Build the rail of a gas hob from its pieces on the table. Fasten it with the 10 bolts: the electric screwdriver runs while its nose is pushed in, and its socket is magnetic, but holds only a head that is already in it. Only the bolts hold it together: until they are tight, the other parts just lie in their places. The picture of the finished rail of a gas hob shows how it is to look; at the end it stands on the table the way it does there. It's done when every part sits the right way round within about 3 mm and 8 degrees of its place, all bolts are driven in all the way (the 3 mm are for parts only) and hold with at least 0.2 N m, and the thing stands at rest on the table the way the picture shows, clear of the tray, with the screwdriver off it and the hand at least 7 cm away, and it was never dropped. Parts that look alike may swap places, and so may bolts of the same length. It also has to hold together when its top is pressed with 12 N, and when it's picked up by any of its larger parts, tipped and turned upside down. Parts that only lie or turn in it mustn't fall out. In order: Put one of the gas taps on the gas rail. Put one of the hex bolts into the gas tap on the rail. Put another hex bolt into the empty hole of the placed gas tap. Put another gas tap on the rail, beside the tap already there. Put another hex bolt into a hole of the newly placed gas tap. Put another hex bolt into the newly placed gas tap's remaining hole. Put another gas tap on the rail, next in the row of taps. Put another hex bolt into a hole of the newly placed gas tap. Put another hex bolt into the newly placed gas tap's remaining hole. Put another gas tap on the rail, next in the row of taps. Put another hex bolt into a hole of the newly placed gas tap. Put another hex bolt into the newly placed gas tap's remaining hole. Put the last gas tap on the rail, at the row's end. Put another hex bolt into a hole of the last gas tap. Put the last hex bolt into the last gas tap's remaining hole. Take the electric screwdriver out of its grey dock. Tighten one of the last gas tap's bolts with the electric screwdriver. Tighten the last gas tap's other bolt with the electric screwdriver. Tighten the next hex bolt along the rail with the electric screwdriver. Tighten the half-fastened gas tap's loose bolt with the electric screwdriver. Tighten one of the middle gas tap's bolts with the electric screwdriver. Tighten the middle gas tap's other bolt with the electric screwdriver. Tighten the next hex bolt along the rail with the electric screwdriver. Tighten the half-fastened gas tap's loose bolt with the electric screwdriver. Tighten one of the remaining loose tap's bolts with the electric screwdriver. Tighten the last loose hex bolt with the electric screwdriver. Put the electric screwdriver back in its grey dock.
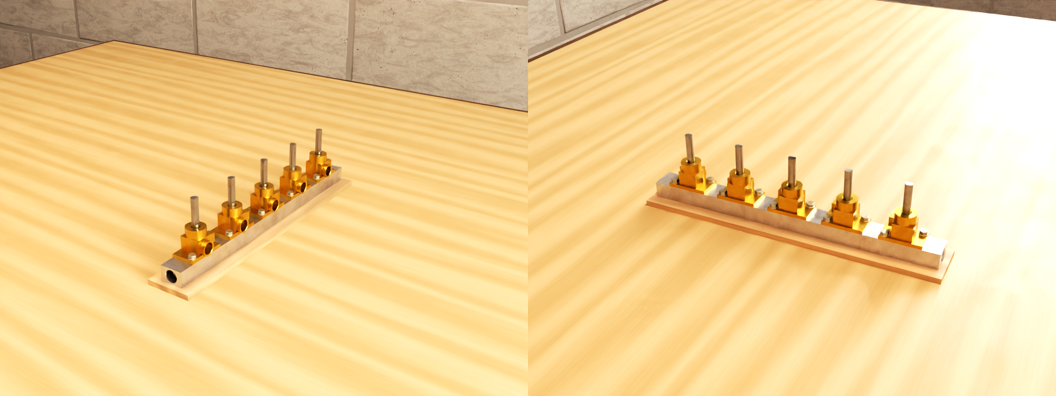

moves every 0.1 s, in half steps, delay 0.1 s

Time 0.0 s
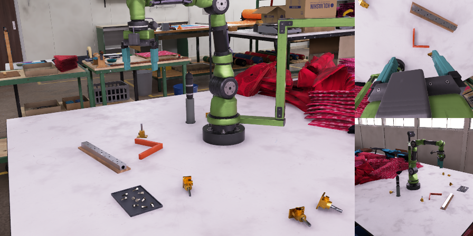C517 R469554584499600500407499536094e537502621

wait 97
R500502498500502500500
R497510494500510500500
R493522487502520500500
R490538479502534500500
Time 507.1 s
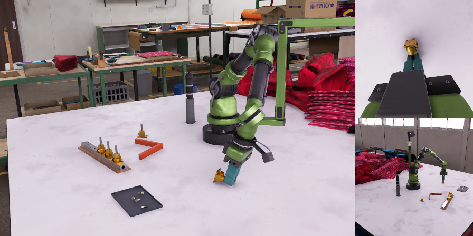C517 R536632521474595516552500585007e570530572

R502444500492500481500
R500434500484500462500
R500438502474502441500
R496446502467502428500
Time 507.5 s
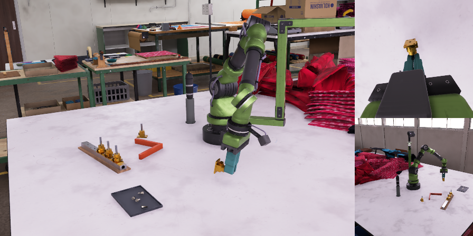C517 R537620522494600507552497585007e557518580

R496454500461502426500
R496464500457502426500
R496478502455502425500
R494492501453502427500
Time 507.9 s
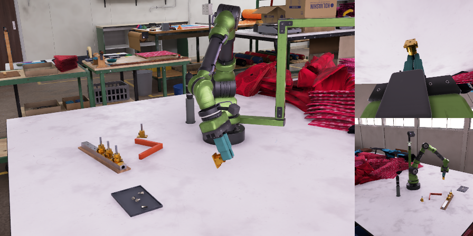C517 R536612522546586479551494586007e536513586

R492506503453504429500
R490514503454506435500
R487518505457506444500
R489520505466504459500
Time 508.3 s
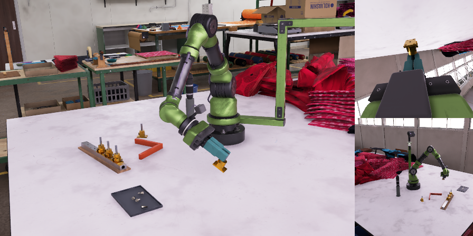C517 R534613523578543455551497586007e514525578

R492522503479502472500
R498522502489500485500e466544481
R500524502495500493500
R500524502
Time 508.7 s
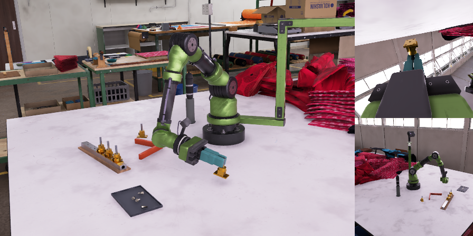C517 R533618524584520449552500585007e505535574

R498522500
R498516500500500500500
R500510500
hold
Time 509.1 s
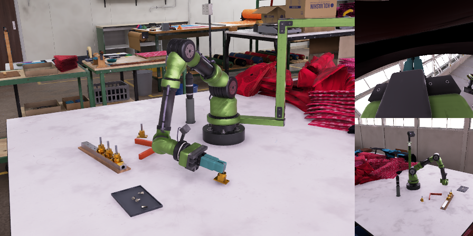C517 R533622524584520449552500585007e503538573

R500500500
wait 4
R500500500500500500514
R500500500500500500512
hold
hold
hold
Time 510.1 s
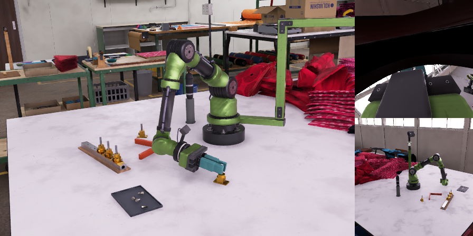C517 R533622524584520449552500585019e503538573

hold
R500498500
R500492500
R500482500
R500474500
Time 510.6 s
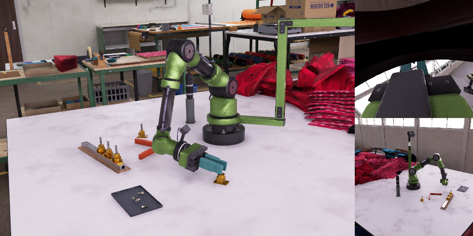C517 R533621524584520449552500585019e504536573

R500470500
R500474500
R500482500
hold
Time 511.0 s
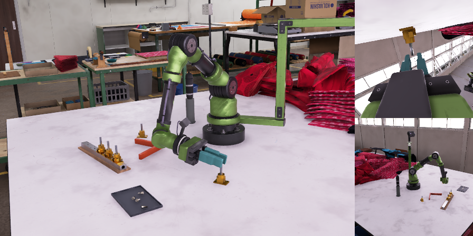C517 R533615524584520449552500585019e506532576

hold
hold
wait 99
R500494500503500506500
R502488500509500515500
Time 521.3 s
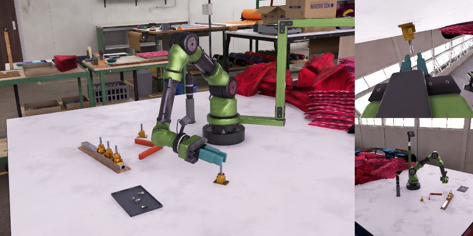C517 R533615524584520449552500585019e507531576

R502480500519500528500
R502472500528498541500
R502470500537498554500
R502476502542498564500
